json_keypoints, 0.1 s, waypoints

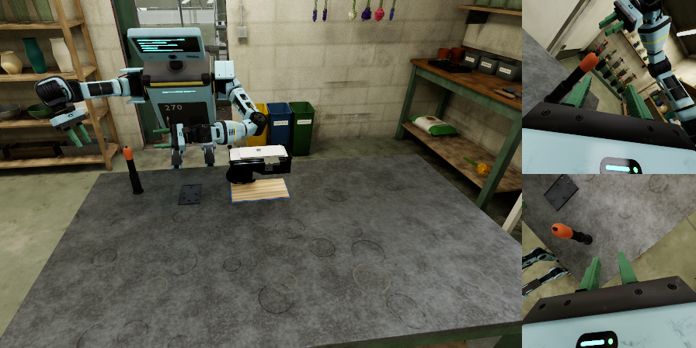R 643 -322 1052, 19 34 -92, 88 -48 1, 31. L 530 -70 996, 12 -99 0, -82 -10 57, 62. Base. Camera 1794 260 1593, -84 9 -54, 11 99 0
{"right": {"points": [620.2, -362.6, 1162.5, 620.8, -309.6, 1051.9, 665.4, -333.9, 1052.2]}, "left": {"points": [516.1, 49.2, 995.4, 497.0, -73.9, 1018.8, 563.7, -66.0, 972.3]}, "base": [0.0, 0.0, 0.000]}

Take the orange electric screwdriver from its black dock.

{"right": {"points": [622.2, -368.6, 1159.2, 624.1, -313.2, 1049.8, 667.9, -338.9, 1049.3]}, "left": {"points": [552.8, -5.0, 925.5, 533.7, -130.3, 929.3, 613.9, -116.1, 922.3]}, "base": [0.4, 0.8, 0.000]}
